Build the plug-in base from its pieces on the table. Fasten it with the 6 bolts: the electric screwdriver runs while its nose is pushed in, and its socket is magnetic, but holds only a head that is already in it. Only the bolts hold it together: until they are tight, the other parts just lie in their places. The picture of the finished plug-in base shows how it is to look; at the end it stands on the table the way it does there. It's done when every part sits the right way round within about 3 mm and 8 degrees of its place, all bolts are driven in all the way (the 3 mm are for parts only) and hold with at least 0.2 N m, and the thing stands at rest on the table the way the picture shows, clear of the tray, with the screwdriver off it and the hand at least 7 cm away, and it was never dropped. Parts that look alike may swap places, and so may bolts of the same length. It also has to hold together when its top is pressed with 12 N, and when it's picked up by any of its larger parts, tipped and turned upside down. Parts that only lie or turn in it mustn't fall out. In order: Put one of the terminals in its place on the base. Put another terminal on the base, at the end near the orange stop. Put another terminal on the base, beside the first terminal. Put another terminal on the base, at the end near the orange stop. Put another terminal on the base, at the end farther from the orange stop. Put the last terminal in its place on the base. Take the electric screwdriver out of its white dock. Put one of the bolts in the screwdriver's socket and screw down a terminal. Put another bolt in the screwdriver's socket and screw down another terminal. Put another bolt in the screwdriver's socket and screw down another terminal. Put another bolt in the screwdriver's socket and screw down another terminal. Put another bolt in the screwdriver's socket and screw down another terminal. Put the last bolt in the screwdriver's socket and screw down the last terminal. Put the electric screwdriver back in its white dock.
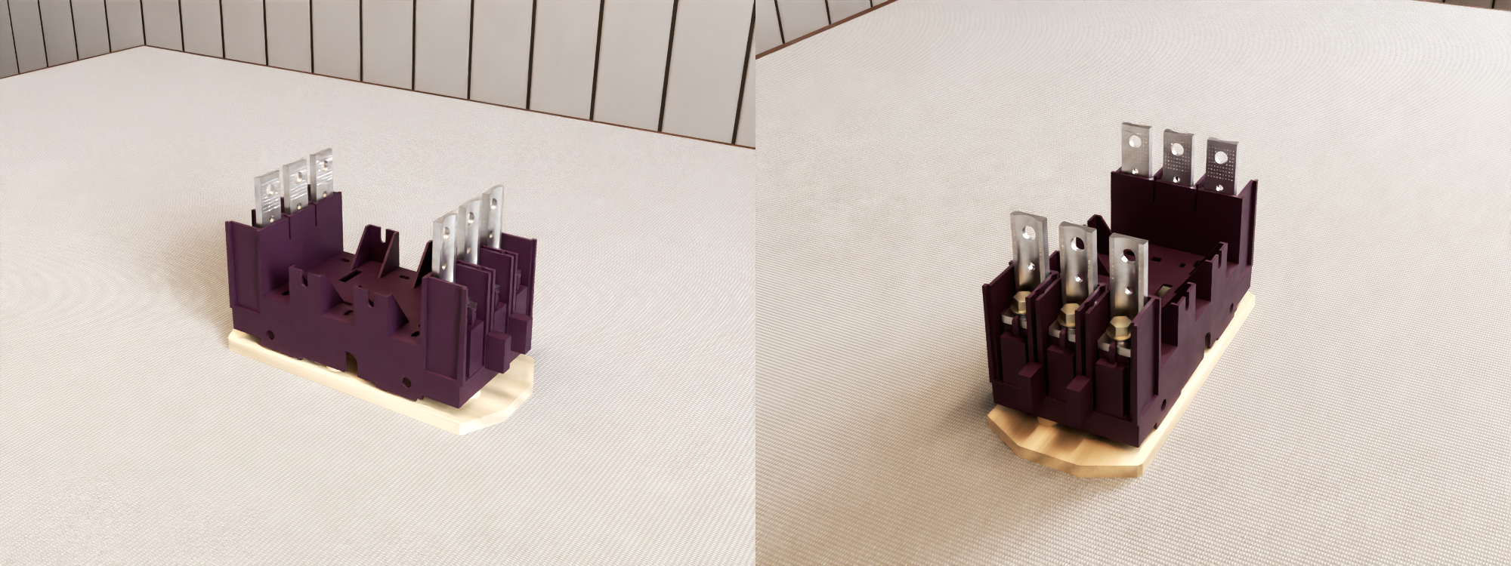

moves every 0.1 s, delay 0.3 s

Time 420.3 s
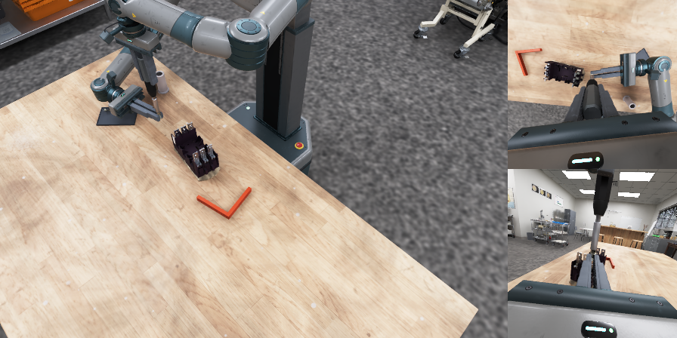C554 R425737478586500448448500414006e402724590 L424698479501600502414500551029e501640446

R501491502
R500492502
R499494503
R498494503
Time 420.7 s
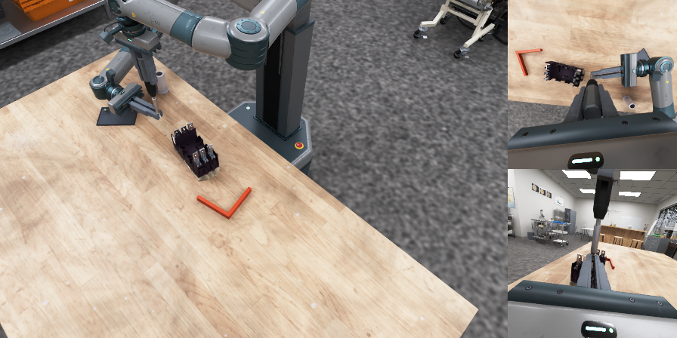C554 R425735478586501448448500414006e401724591 L424697479501600502414500552029e501640446

R498495503
hold
R500497502
R501500501
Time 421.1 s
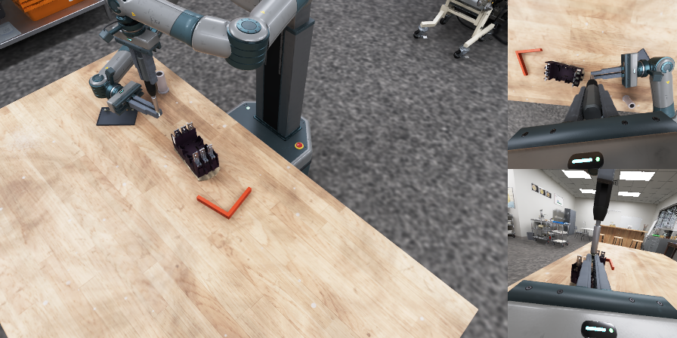C554 R424734478585501448448500415006e400724592 L424697479501600502414500551029e501639446

R501500501
R501501501
R501501501
hold
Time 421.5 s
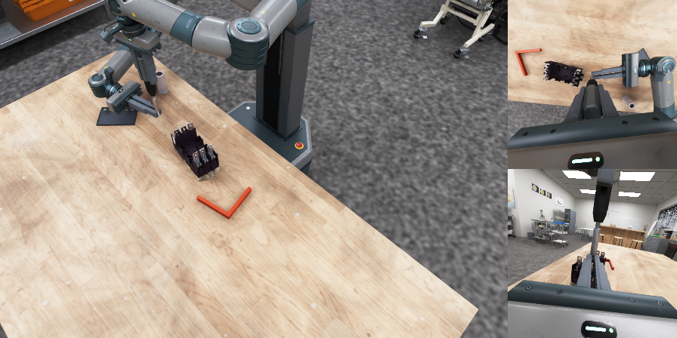C554 R424733479586501448448500414006e400724592 L423697479501600502414499552029e501640446

hold
hold
hold
hold
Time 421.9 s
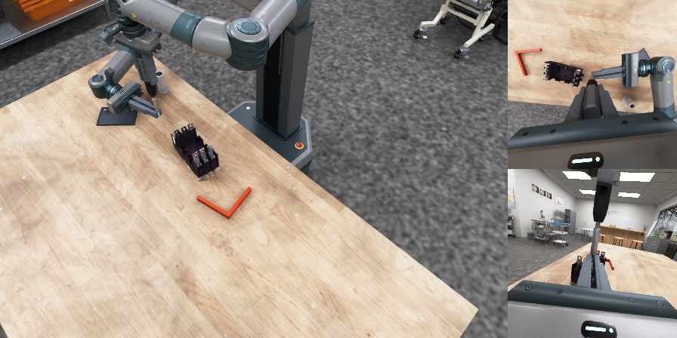C554 R424734479586500448448500414006e401724591 L424698479501600502414500552029e501640446

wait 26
R501500501500500500515
R501500501500500500511
hold
hold
hold
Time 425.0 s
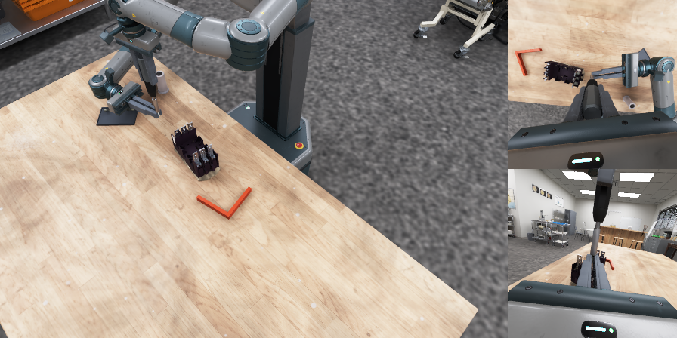C554 R424734479586500448448500414013e401724591 L424698479501600502414500551029e501640446

R497499504
R492499507
R482499513502501500500 L501494501
R473500518505501500519 L501489501
R469504522516503500500 L506484496499502500500
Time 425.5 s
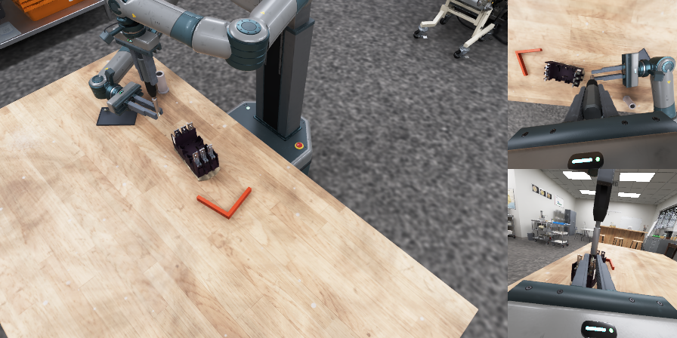C554 R424734479586500448448500414017e401724591 L424698479501600502414500551029e501640446

R471508524529505501500 L512482488499505500500e511490496
R476512524541507501500 L523489475499510499500
R480513523547509501500 L534498463499514499500
R482514522550512501500 L541507454499516498500
